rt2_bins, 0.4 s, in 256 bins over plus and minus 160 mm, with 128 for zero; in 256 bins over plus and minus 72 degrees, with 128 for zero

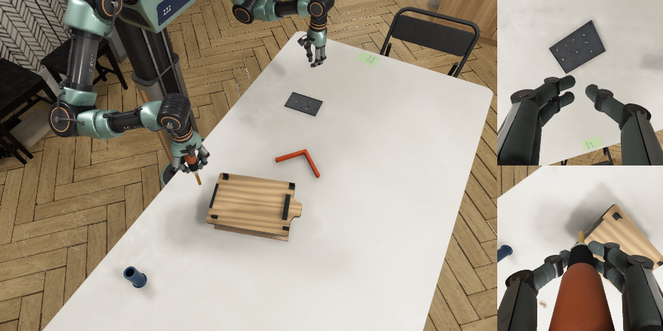R 368 -361 279, 0 0 -100, 43 90 0, 19, tips 0 -18 145, 12 17 146, -12 17 146. L 457 306 224, -1 0 -100, -87 50 1, 12, tips 0 15 146, 12 -14 147, -12 -14 147. Base. Camera 828 -720 1088, -32 45 -83, 86 52 -5

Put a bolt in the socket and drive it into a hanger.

0 128 128 79 128 128 128 247 128 128 128 128 128 128 128 128 128 128 128 79 128 128 128 230 128 128 128 128 128 128 128 128 128 128 128 128
